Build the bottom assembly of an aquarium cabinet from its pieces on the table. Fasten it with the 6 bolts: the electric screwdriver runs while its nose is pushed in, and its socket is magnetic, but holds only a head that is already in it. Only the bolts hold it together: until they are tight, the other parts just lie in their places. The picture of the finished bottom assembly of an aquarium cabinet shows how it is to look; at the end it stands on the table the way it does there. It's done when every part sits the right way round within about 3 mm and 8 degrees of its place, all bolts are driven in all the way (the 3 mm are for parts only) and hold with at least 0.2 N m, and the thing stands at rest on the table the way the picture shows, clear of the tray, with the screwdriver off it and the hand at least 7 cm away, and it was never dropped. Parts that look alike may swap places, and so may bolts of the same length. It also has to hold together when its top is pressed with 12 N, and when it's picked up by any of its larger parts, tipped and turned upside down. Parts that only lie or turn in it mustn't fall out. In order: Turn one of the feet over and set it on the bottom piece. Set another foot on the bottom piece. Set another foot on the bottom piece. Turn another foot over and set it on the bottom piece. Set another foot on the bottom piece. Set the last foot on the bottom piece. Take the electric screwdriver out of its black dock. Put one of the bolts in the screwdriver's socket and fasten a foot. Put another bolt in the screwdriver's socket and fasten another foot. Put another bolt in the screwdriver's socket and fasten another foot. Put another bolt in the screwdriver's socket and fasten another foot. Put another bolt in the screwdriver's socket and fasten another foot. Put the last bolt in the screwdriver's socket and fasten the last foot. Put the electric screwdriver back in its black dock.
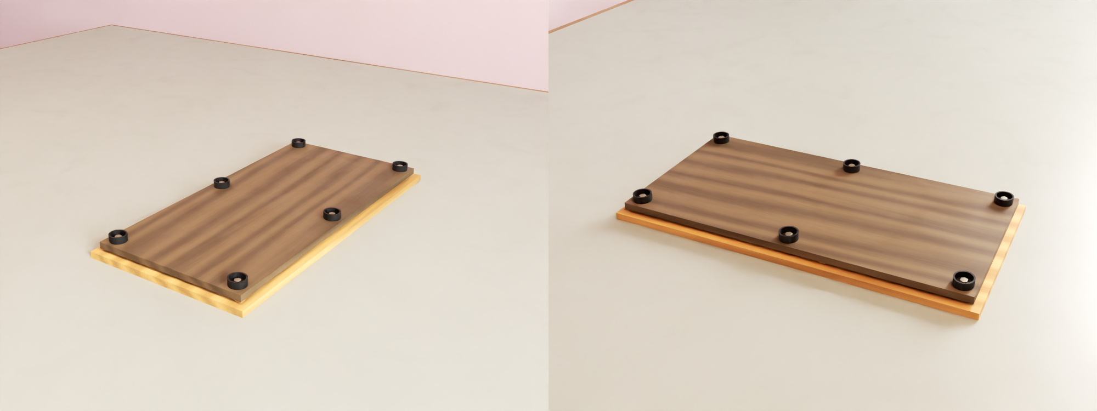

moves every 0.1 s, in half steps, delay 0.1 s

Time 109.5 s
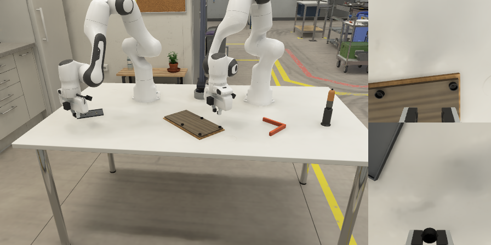C525 R356657610499600500581500441015e408522665 L539651598499600500548500412027e582515660

R611492494500478498500 L570480428500512498500
R611494496500476500500 L572482428500512498500
R612494499502474500500 L572482428500512500500
R613496503502474500500 L572482428500512500500e511504484
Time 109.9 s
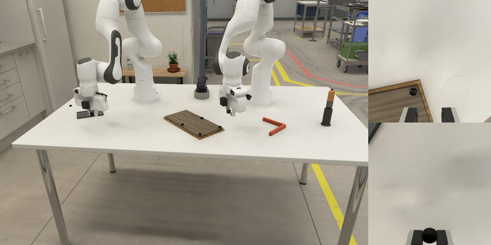C525 R380656608499600500590500455015e416517670 L554647583500600500539500408027e588514657

R611498508500474498500 L572482430500512500500
R612500512500474498500 L571482432500512498500
R610500514500472498500 L564482437498510498500
R611502516500470500500 L551484448498508500500
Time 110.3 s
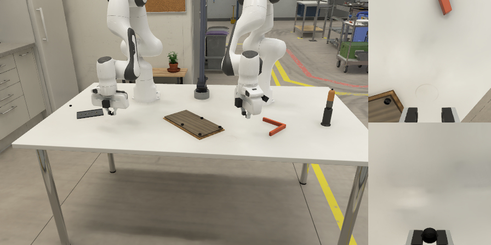C525 R403655610500600500596500474015e424514674 L569643568500600500529500404027e591515653

R611502518500470500500 L536490463500506500500
R612502522502470498500 L522494478
R608500525502468498500 L508496490
R607504529500466500500 L504498497498500500500
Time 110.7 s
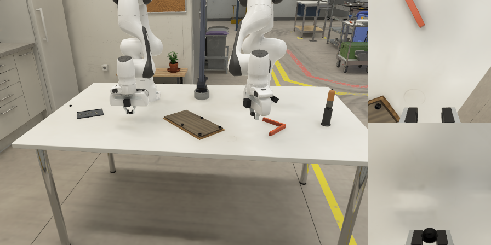C525 R427656615500600500600500496015e430512677 L576641561500600500526500403027e593516650

R607508529500466500500
R607512529500466498500 L500500500
R607514531502466498500
R606518531500466498500
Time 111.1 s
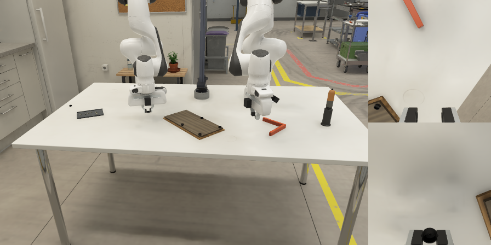C525 R450658621500600500598500521015e436512678 L576641561500600499526500403027e593516650

R595518527500468498500
R580518524500474500500
R558514516500482500500
R534510510500488498500
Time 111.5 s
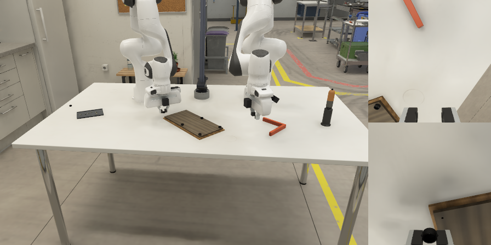C525 R469661627499600500591501541015e443513676 L576641561500600499526499403027e593516650

R515504503
R504500501
R500500500
hold
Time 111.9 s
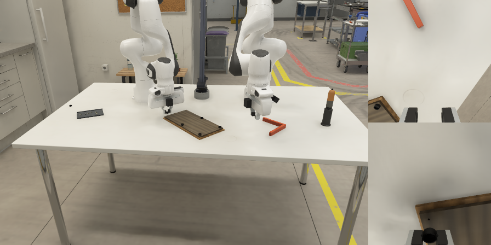C525 R472662627500600500590500544015e445514674 L576641561500600499526499403027e593516650

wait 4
R500504500
R500512500
R498518500
R498516500
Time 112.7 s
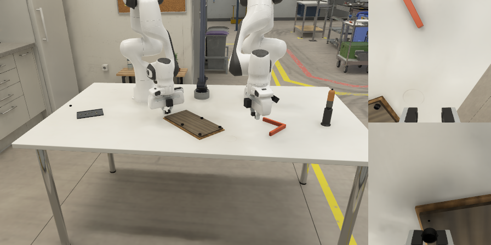C525 R472663627500600500590500544015e445515673 L576641561500600499526499403027e593516650

R498514502
R500508500
R500506500
R500504500
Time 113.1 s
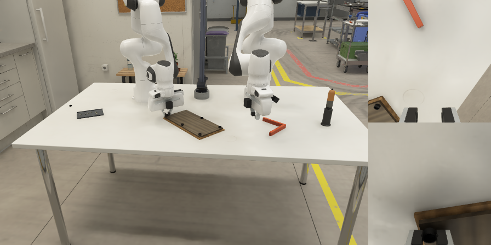C525 R471666627500600500590500544015e447517670 L576641561500600499526499403027e593516650

R500504502
hold
R500502500
R500502500
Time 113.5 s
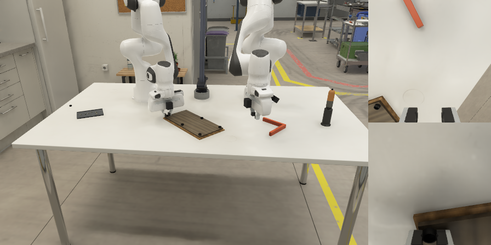C525 R471667628500600500590500544015e447517669 L576641561500600499526499403027e593516650

hold
hold
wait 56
R500500500500500500514
R500500500500500500512
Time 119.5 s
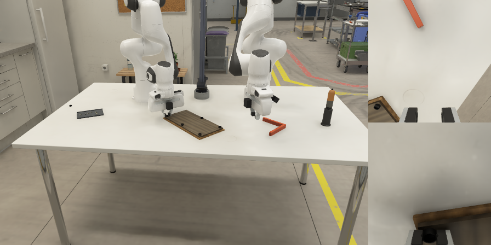C525 R471667628500600500590500544015e448517669 L576641561500600499526499403027e593516650

hold
hold
hold
R500488498
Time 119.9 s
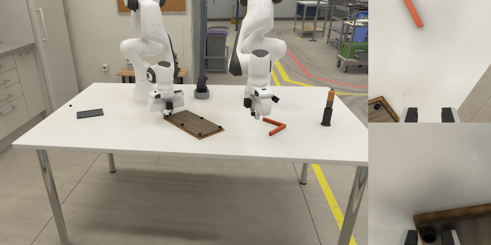C525 R471667628500600500590500544027e448518669 L576641561500600499526499403027e593516650

R495470497
R475454488500508500500
R445450476502518500500
R420462464502526500500
